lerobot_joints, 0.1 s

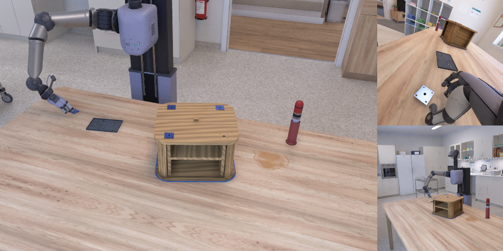R joints 105 51 21 84 -4 -53 -93, 383 -233 26, -43 15 -89, 34 94 0, 29, tips 13 11 91, 13 68 91, 5 37 62, -8 34 55. Torso joints 775. Base. Camera 1578 758 912, -79 -25 -56, -31 95 1
{"j1.pos": 104.8, "j2.pos": 51.2, "j3.pos": 20.7, "j4.pos": 83.9, "j5.pos": -4.3, "j6.pos": -53.3, "j7.pos": -93.2, "grip.pos": 36, "thumb_x.pos": 13.0, "thumb_y.pos": 10.8, "thumb_z.pos": 90.7, "index_x.pos": 13.0, "index_y.pos": 67.9, "index_z.pos": 91.0, "middle_x.pos": 5.4, "middle_y.pos": 36.7, "middle_z.pos": 62.0, "ring_x.pos": -8.3, "ring_y.pos": 34.1, "ring_z.pos": 55.0, "t1.pos": 775.0, "forward.pos": 0.0, "left.pos": 0.0, "turn_left.pos": 0.0}

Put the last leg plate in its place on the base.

{"j1.pos": 103.6, "j2.pos": 49.2, "j3.pos": 21.4, "j4.pos": 82.3, "j5.pos": -5.3, "j6.pos": -55.8, "j7.pos": -94.8, "grip.pos": 36, "thumb_x.pos": 13.0, "thumb_y.pos": 10.6, "thumb_z.pos": 90.6, "index_x.pos": 13.0, "index_y.pos": 68.0, "index_z.pos": 91.1, "middle_x.pos": 5.5, "middle_y.pos": 36.7, "middle_z.pos": 62.1, "ring_x.pos": -8.3, "ring_y.pos": 33.7, "ring_z.pos": 54.4, "t1.pos": 775.0, "forward.pos": -0.1, "left.pos": 0.0, "turn_left.pos": 0.0}
